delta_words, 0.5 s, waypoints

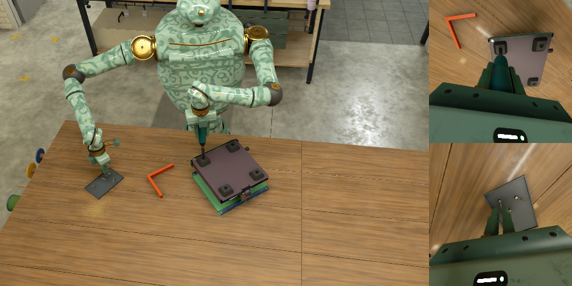R -524 1340 1099, 0 100 -1, 64 0 -77, 9. L -82 1116 1089, -1 100 -1, 97 1 22, 31. Base. Camera 1385, -2 73 68, 100 3 0

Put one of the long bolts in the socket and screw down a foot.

R right 0 open 1 L down 1 near 3 tipaway 0 close 10
